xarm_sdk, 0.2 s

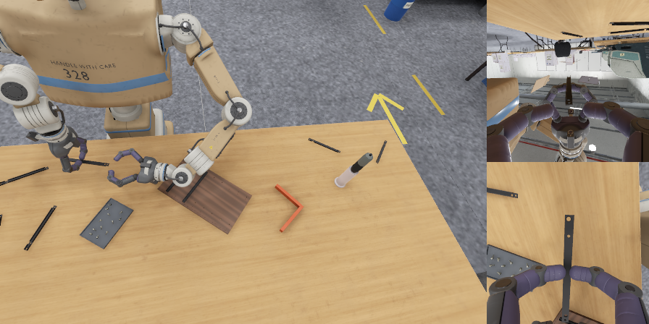R 326 -84 895, 0 0 -100, -96 26 0, 4, tips 0 -11 130, 0 10 130. L 349 6 897, -27 -96 -1, 96 -27 0, 34, tips 0 26 130, 0 -24 131. Base. Camera 782 276 1637, -47 19 -86, 17 98 12
right.set_servo_cartesian([325.9, -84.1, 895.2, -179.8, 0.2, -105.2])
right.set_gripper_position(25)
right.move_thumb(0.0, -10.7, 130.3)
right.move_index(0.0, 9.6, 130.4)
left.set_servo_cartesian([349.4, 6.3, 896.8, 162.8, 89.3, 57.2])
left.set_gripper_position(227)
left.move_thumb(0.0, 26.0, 130.2)
left.move_index(0.0, -24.3, 130.9)
base.move(0.0, 0.0, 0.0)

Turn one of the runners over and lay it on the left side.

right.set_servo_cartesian([325.7, -84.1, 895.3, -179.8, 0.2, -105.2])
right.set_gripper_position(4)
right.move_thumb(0.0, -5.9, 127.6)
right.move_index(0.0, 1.7, 126.1)
left.set_servo_cartesian([341.9, -26.3, 895.6, -12.8, 89.9, -117.8])
left.set_gripper_position(170)
left.move_thumb(0.0, 22.0, 128.2)
left.move_index(0.0, -17.3, 127.9)
base.move(0.0, -0.3, 0.0)
